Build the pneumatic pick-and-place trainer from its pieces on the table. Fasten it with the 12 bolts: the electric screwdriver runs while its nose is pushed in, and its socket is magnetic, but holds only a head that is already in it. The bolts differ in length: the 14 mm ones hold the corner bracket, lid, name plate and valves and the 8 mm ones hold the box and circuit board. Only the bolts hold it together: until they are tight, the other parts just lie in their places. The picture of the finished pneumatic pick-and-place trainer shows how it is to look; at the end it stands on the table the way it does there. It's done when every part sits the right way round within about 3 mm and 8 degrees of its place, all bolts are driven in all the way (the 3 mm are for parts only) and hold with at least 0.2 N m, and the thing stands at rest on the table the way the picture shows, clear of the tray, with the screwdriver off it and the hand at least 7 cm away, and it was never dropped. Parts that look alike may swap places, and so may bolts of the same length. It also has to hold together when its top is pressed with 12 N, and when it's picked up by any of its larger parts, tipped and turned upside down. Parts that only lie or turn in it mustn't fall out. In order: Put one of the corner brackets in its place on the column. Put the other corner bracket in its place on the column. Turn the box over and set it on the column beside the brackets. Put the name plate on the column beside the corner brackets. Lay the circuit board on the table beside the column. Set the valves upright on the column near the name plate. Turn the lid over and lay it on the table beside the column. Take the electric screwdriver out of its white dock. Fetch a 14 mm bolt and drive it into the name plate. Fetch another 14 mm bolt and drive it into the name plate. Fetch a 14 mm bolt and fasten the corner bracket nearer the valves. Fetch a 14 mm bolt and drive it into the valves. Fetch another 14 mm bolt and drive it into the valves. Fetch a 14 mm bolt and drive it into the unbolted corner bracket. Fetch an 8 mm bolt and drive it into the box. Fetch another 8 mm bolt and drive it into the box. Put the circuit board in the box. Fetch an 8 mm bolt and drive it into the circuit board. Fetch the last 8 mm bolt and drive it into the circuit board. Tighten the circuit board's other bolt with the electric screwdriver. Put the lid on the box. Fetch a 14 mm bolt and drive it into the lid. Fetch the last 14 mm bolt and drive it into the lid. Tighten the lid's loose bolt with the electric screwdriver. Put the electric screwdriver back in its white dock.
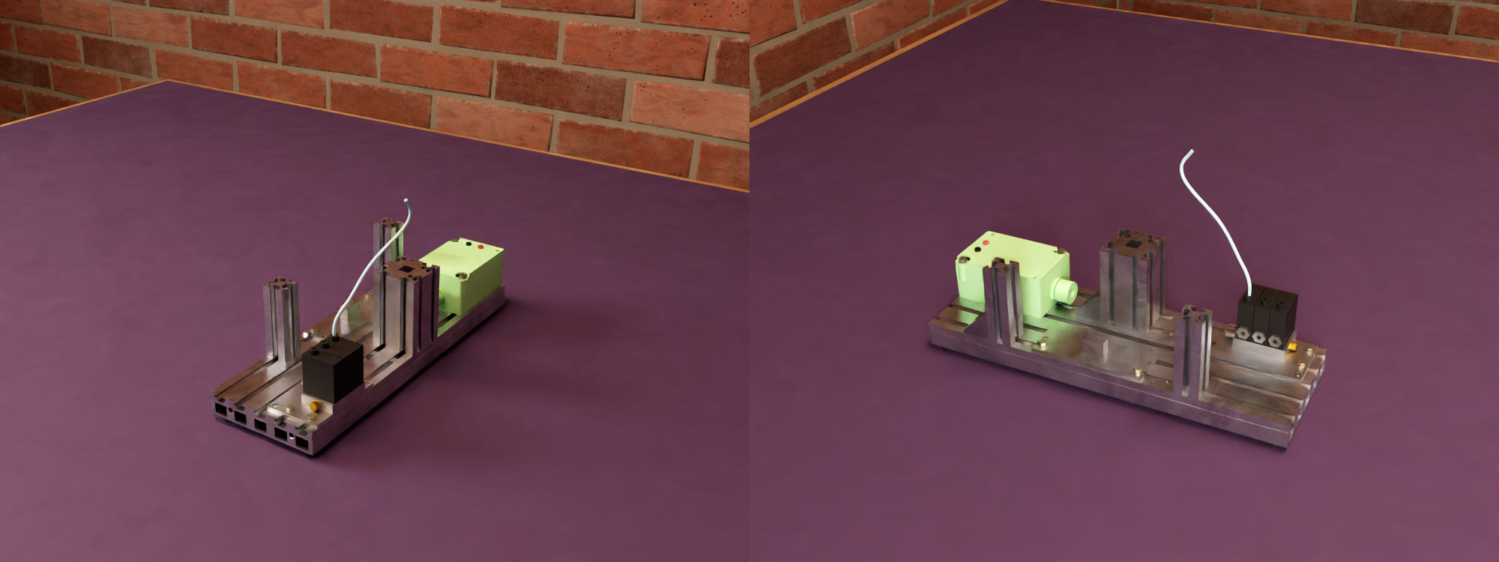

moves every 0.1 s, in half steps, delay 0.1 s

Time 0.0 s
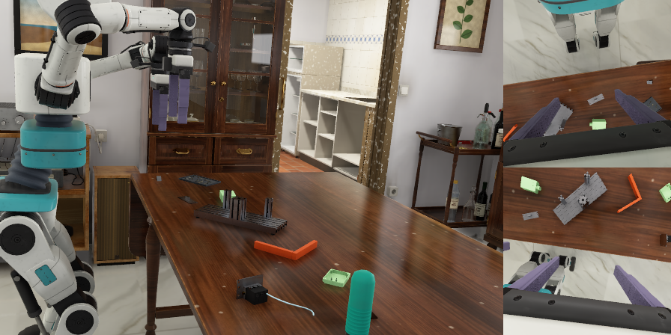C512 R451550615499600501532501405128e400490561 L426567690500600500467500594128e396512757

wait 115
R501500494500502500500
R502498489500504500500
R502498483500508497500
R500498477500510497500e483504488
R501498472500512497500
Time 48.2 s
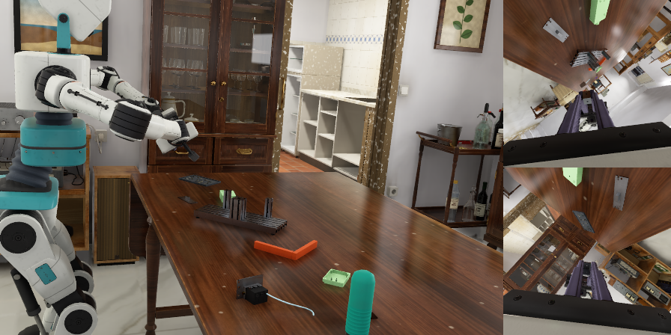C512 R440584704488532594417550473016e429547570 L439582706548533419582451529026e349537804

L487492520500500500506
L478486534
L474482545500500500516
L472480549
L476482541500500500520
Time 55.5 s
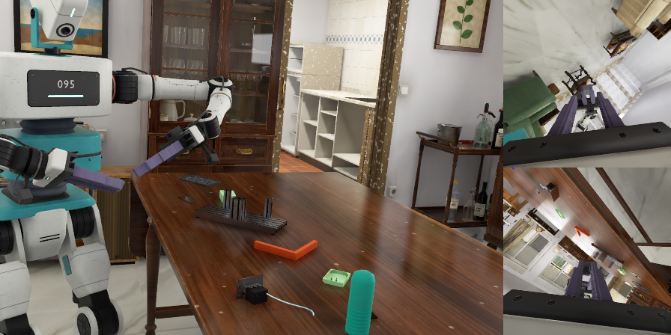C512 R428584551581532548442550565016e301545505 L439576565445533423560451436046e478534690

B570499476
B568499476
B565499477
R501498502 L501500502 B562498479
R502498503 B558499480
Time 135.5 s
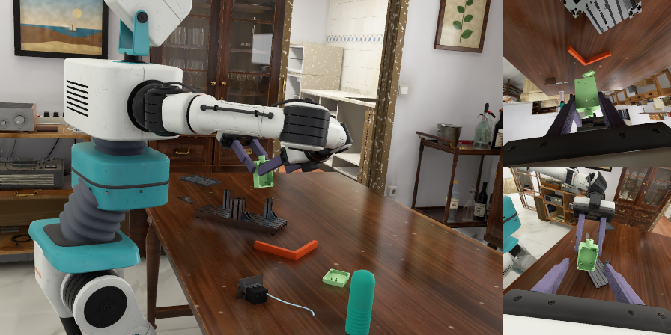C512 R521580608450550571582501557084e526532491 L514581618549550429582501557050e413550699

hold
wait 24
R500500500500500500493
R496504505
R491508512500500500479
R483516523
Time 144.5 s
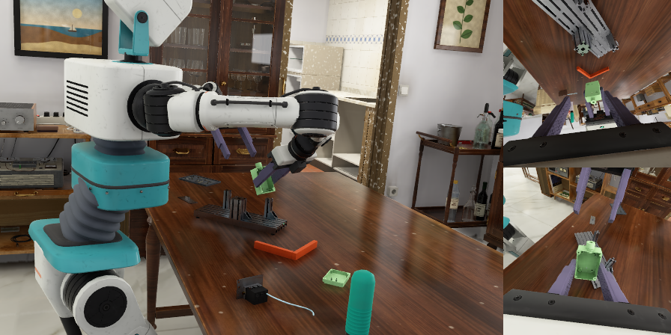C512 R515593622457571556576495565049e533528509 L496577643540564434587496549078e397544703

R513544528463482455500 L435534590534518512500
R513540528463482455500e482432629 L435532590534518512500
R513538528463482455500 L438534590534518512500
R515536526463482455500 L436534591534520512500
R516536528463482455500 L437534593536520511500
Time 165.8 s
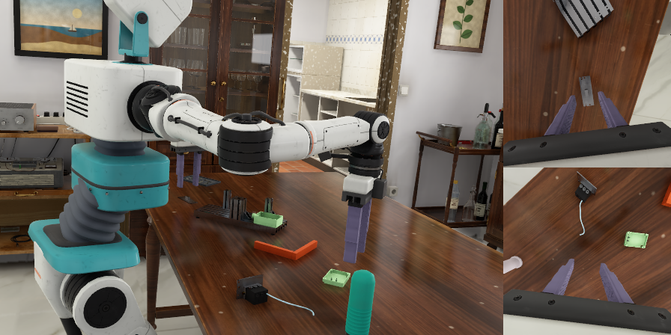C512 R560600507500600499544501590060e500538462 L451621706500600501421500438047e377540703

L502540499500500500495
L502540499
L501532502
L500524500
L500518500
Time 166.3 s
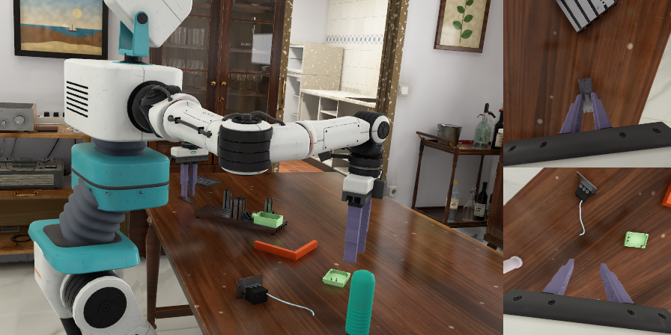C512 R560600507500600499544501590060e500538462 L451630706500600501422500438020e379543703

L500512500
hold
hold
L500498500500500500480
hold
L500500500
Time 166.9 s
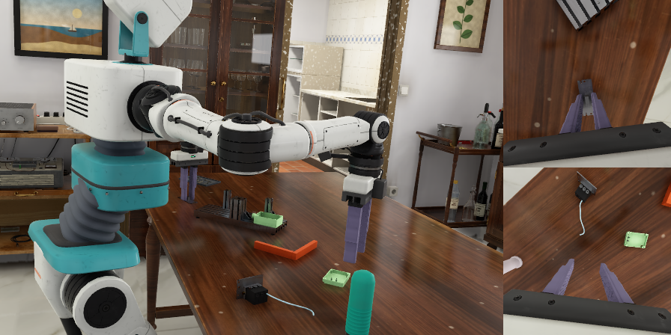C512 R560600507500600499544501590060e500538462 L451633706500600501422500438020e380544703

hold
hold
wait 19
L500494500
L500482500
L501458502
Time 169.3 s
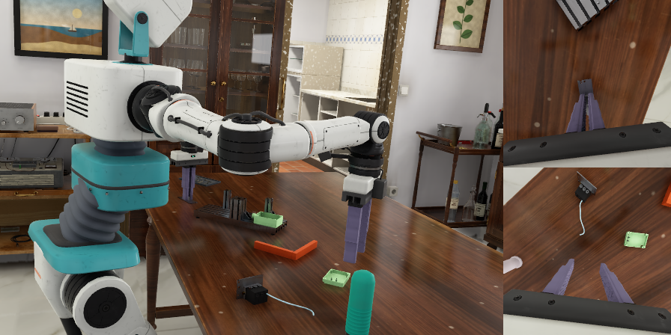C512 R560600507500600499544501590060e500538462 L451632706499600501422500438007e379543703

L500436500
L502418499
L502406499
L512408489500498500500
L528424474498492501500
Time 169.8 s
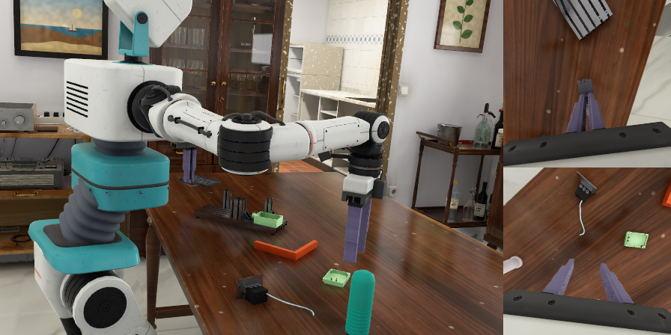C512 R560600507500600499544501590060e500538462 L451614706500600501422501438007e377539703

L547444456498488501500
L565460443500484500500
L573476434500482500500
L578488431500482500500
L578496431500480500500e590494492
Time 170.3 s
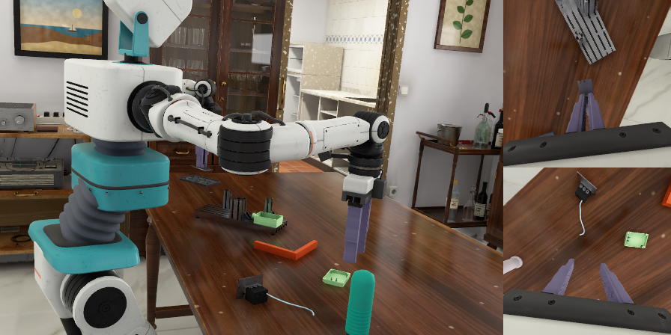C512 R560600507500600499544501590060e500538462 L465599693500600501430500429007e391536704

L578500431500480500500
L578500431499480498500
L578502431499482498500
L576506432500482497500
L576512432500480497500
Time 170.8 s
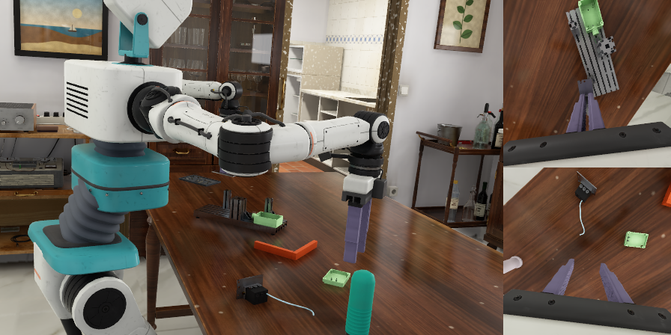C512 R560600507500600499544501590060e500539462 L486599674499600500444499417007e417535699

L571520438500482500500
L563528447500486500500
L545542463500490497500
L522556483
L506568495499498498500
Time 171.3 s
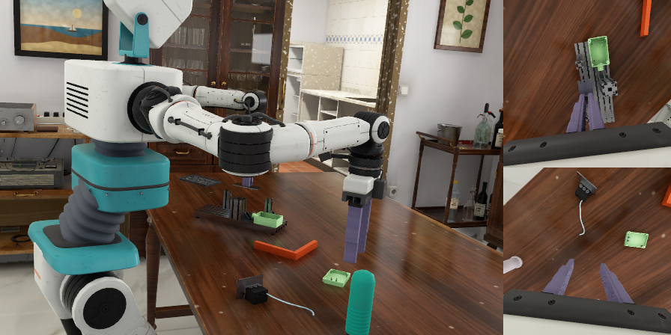C512 R560600507500600499544501590060e500539462 L504607658499600500458500409007e437540688

L502576499
L500566500
L498544501
L498520501
L500506500
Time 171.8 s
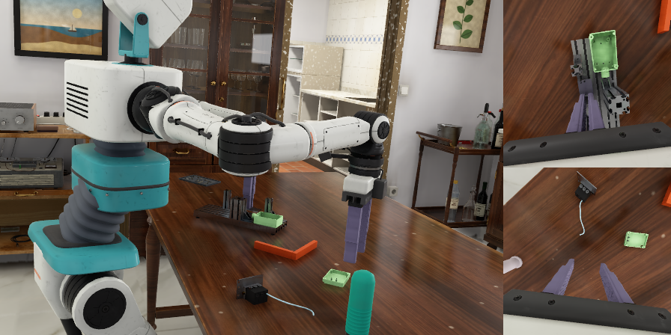C512 R560600507500600499544501590060e500539462 L505623658499600500458499409007e437547687

hold
L500500500
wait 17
L500502500500500497500
L500506500
L500508500500500497500
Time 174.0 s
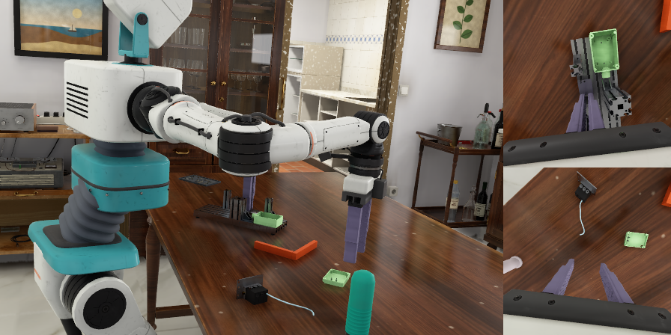C512 R560600507500600499544501590060e500539462 L505624658500600500458500409007e436548687

L500510500
L498510501
L498510501
hold
hold
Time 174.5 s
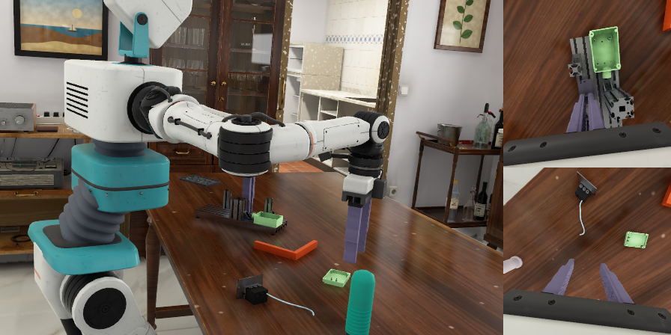C512 R560600507500600499544501590060e500539462 L505626658501600500458500409007e436549687

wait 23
L500502500500500500514
L500502500500500500511
hold
hold
hold
hold
L502494499
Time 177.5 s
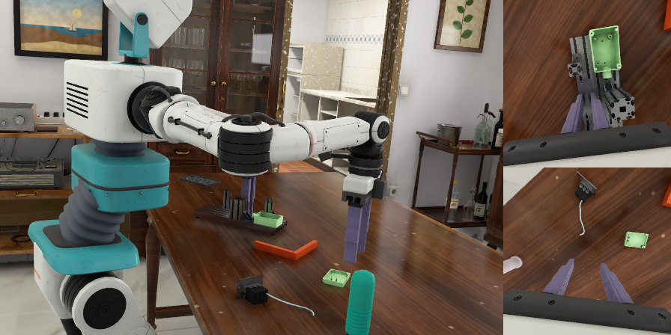C512 R560600507500600499544501590060e500539462 L505627658501600500458500409018e436549687

L500484500
L500470500
L498456501
L500452500
L500462500
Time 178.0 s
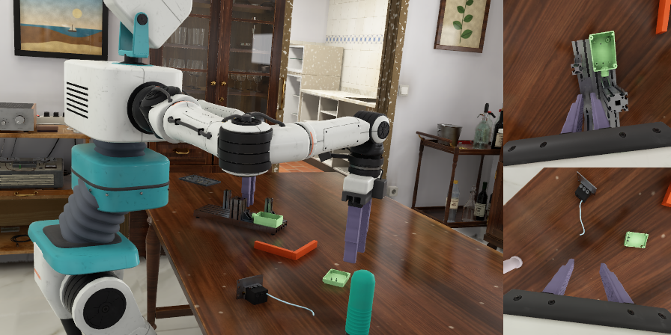C512 R560600507500600499544501590060e500539462 L505619658501600500458501409018e435546688

L500478500
L500490500
hold
hold
hold
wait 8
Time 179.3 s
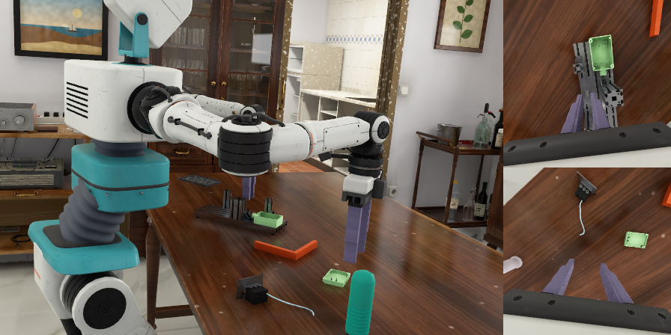C512 R560600507500600499544501590060e500539462 L505615658501600500458500409018e435543688

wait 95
R500500497500498500504 L497498502500500500505
R505502494500492500500 L490494507
R512508486500482500500 L479486516500500500506
R517514477500466500500 L462478526
R523518467500454500503 L446472538500500500505
R528522461500444500500 L434470548
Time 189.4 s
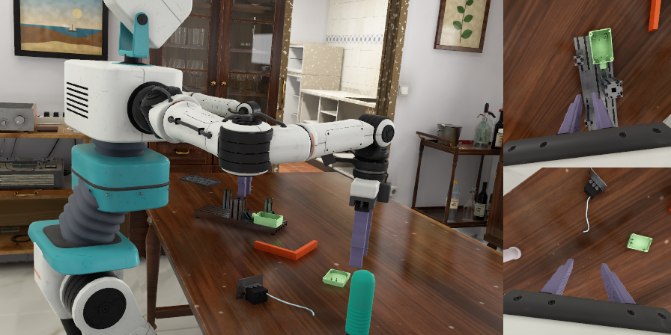C512 R562602504500600499530501595064e500538462 L500612661501600500458501409024e430542692

R533524457500438500503 L426474554498500501506
R532524456499436498500 L422478557
R532522456499436498500 L421482558500500503505
R531522454500436500500 L420488556
R532524456500436500505 L420492556500500503505
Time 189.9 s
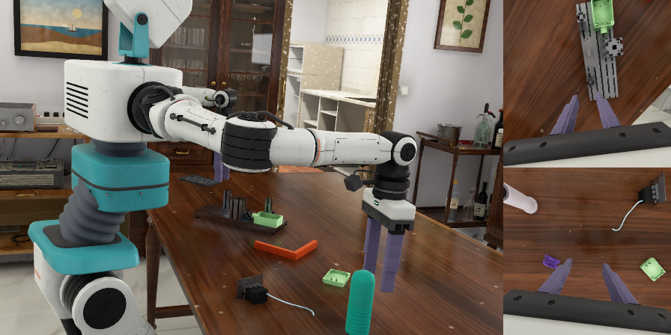C512 R571608493501600500474500596070e501537463 L480605676501600500458500409040e408539702

R533524455500436497500 L421494555
R533524455500436497500 L422496557501500502503
R533524455499436498500 L421494558
R532526456499434498500 L421494558
R532526456499434498500 L422492557500498503500
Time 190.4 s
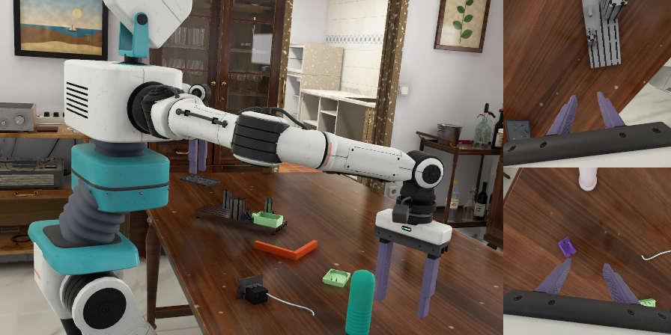C512 R579615480501600501423500564075e506535467 L458603692501600500458501409048e383538704

R530524457499438498503 L426490554
R527520462499446498500 L434488548
R521516469499456498500 L445488537500500503505
R514510479500470500500 L462492526
R509506488500482500500 L479496516
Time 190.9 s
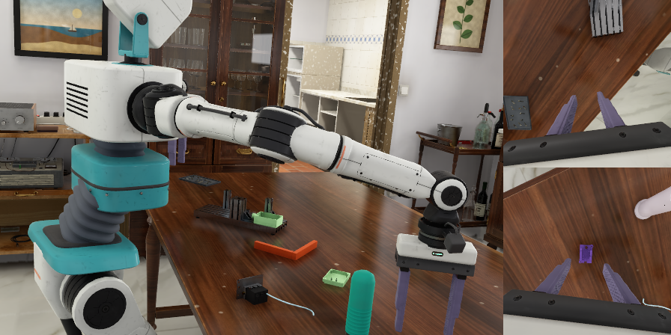C512 R587621469501600501401501516075e514535474 L439600705500600500459500409048e364536700

L492498506
R502502499 L498498501500500500497
hold
hold
hold
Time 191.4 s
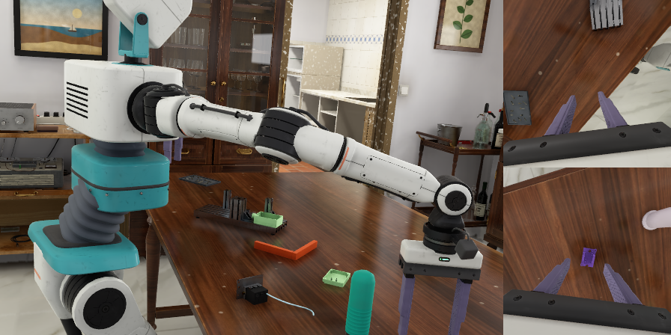C512 R588622468501600501400501508078e516535476 L436599707500600500458500409050e362536699

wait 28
R500500500500500500490
R499504498
R498512497498500501470
R496524495497502500500
R496536495497502500494
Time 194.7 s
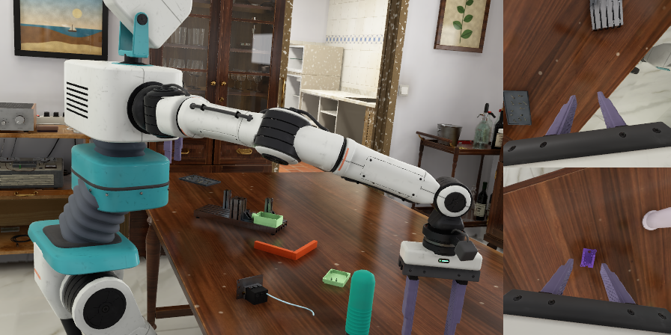C512 R588623467501600500400501508048e516536476 L436599707500600500458500409050e362536700

R496538495
R499534496
R499526498
R501520502
R501512502
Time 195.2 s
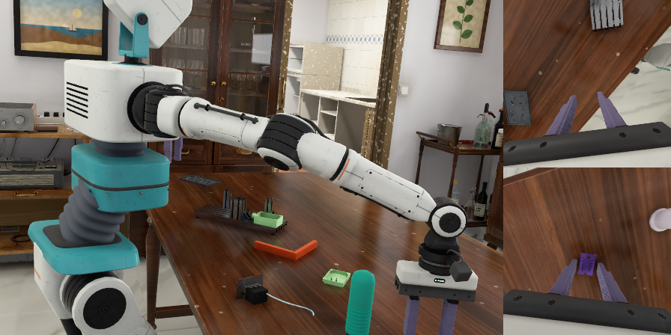C512 R587632466501600499400501509047e517538478 L436599707500600500458500409050e362536700

hold
hold
R500500500500502500460
R500500500500502500460
R500500500500500500460
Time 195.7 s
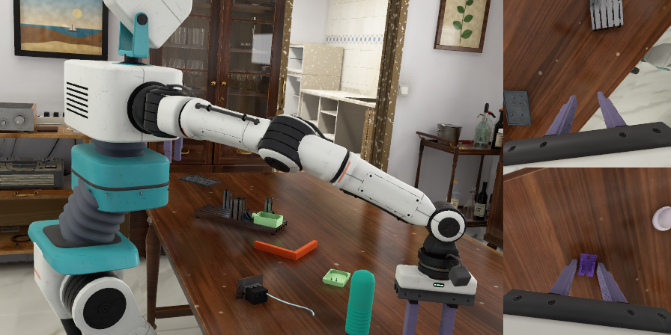C512 R587633466501600500400501509047e518539479 L436599707500600500458500409050e362536700

hold
R499500498500500500465
hold
R500500500
hold
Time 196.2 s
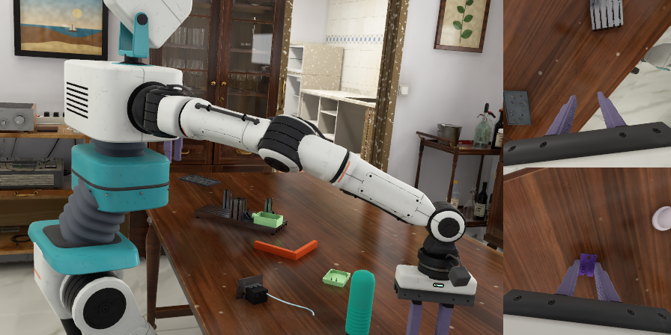C512 R587633466501600500400501509034e518539479 L436599707500600500458500409050e362536700

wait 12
R500496500
R500488500
R497476502
R491466514500498500500
R482464529500494500500
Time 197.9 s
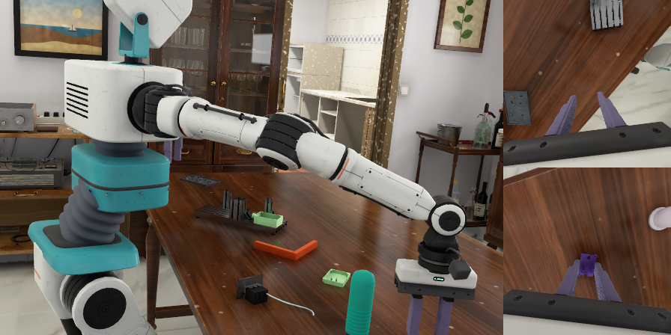C512 R587630467501600499400501509034e517538477 L436599707500600500458500409050e362536700

R466478548500490500500
R454492568500488500500
R446498581501486502500
R443500586501486502500
R443500586501486502500
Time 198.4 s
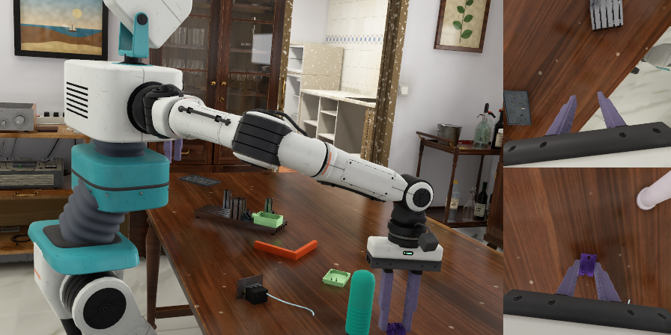C512 R575625484502600499400502499034e506536467 L436599707500600500458500409050e362536700

R443500586501484502500
R443500586502484503500
R444500585502486503500
R444500585501486502500
R443498586501484502500
